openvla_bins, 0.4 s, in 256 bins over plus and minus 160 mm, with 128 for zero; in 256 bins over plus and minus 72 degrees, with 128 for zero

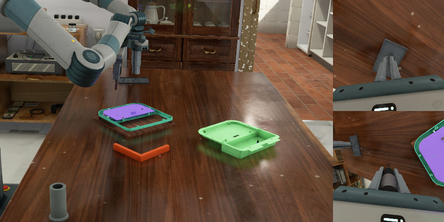R -203 -156 1963, -14 65 75, -11 74 -66, 35. L -151 -196 2360, -4 95 32, 66 27 -70, 10. Base. Camera 654, 4 -94 -33

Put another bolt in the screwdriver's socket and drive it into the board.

128 128 128 128 128 128 51 126 135 130 128 129 128 21 128 128 128
